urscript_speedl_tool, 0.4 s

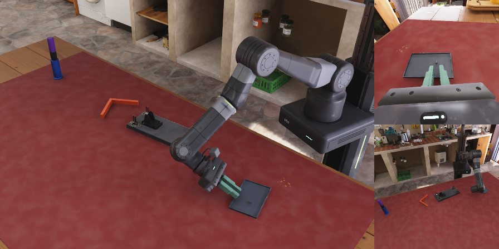R 156 934 919, 78 53 -32, -38 0 -93, 13. Base. Camera 971, 0 59 81, 100 0 0

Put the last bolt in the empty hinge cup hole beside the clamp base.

speedl(in_tool([0.012, -0.002, 0.066, 0.00, 0.00, 0.00]), a=5)
rq_move(224)
set_base([0.000, 0.000, 0.000])
